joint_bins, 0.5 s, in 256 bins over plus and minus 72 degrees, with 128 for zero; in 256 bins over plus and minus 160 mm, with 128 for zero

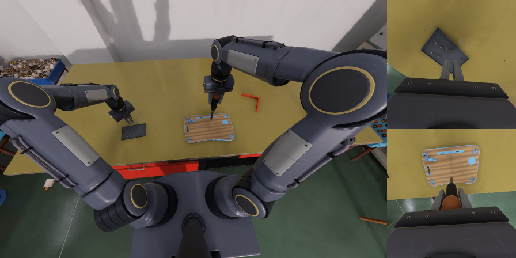R joints -36 21 -21 93 -12 73 20, 442 -139 277, 0 0 -100, 1 -100 0, 34. L joints 16 36 4 91 -28 51 -130, 496 327 91, 0 -1 -100, 71 -70 0, 8. Torso joints 481. Base. Camera 40 -5 718, 51 -5 -86, -9 -100 0

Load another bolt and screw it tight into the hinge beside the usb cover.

128 128 128 128 128 128 128 56 130 136 126 129 125 119 130 21 128 128 128 128
